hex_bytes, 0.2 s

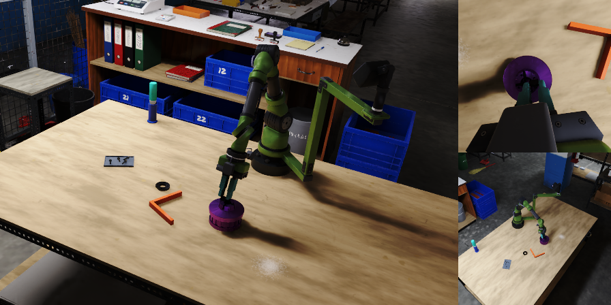R 75 848 1281, -16 96 -23, -88 -4 48, 18. Camera 948, 5 47 88, 99 -10 0

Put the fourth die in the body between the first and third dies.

7E67FA81C7FF7F2801E36
